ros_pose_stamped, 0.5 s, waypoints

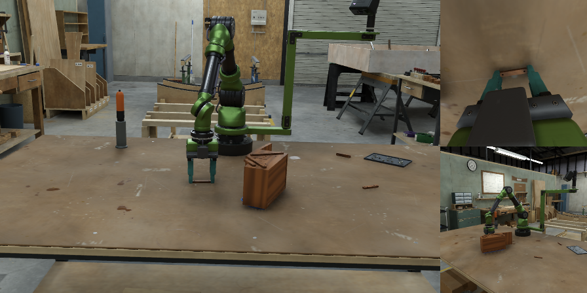R 378 -94 12, 0 0 -100, 10 -99 0, 56. Camera 1688 -30 473, -97 -1 -26, -1 100 3
pose: {position: {x: 0.3775, y: -0.0942, z: 0.0120}, orientation: {x: 0.999, y: 0.051, z: 0.000, w: 0.000}}
gripper: {position: 0.0565}

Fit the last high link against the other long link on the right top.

pose: {position: {x: 0.3768, y: -0.0932, z: 0.0233}, orientation: {x: 0.999, y: 0.047, z: -0.002, w: 0.001}}
gripper: {position: 0.0465}
